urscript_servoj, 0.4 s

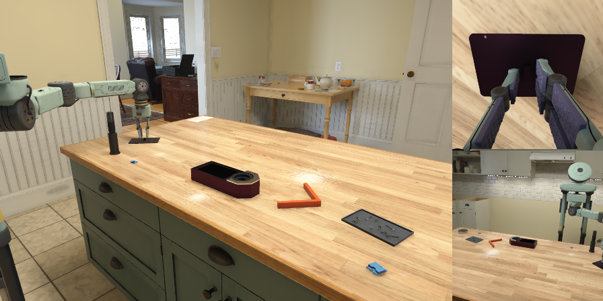R joints -51 92 92 58 88 90 127, 839 254 798, 0 0 -100, -73 68 0, 22. Torso joints 619. Base. Camera -9 -1104 1222, 70 64 -32, 68 -74 -1
servoj([-0.8982, 1.5977, 1.6007, 1.0112, 1.5329, 1.5626, 2.2093])
rq_move(209)
set_torso([0.619])
set_base([0.000, 0.000, 0.0000])

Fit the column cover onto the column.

servoj([-0.8968, 1.5759, 1.6130, 1.0101, 1.5450, 1.5406, 2.2082])
set_base([0.000, 0.000, -0.0001])
